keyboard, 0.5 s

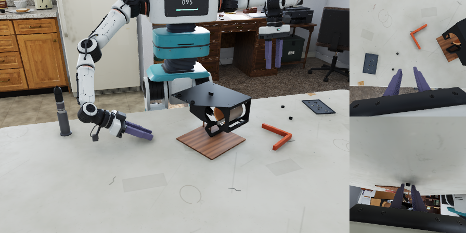R -106 641 1051, 84 50 21, -24 0 97, 24. L 431 423 1276, 7 98 -16, -92 0 -40, 40. Base. Camera 659, 0 47 88, 100 0 0

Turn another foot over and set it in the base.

R> x9
